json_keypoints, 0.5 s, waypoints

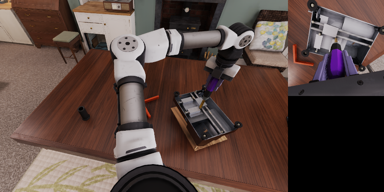R 730 -202 279, 1 0 -100, -52 -86 -1, 29. Base. Head 11 48. Camera 247 15 694, 66 13 -74, 19 -98 0
{"arm": {"points": [728.9, -202.0, 399.4, 742.1, -180.8, 279.6, 717.0, -222.5, 279.3]}, "base": [0.0, 0.0, 0.000], "head": [0.189, 0.839]}

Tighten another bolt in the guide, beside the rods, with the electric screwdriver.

{"arm": {"points": [729.0, -201.9, 392.3, 739.6, -185.7, 272.4, 720.5, -217.4, 272.2]}, "base": [0.0, -0.2, 0.000]}
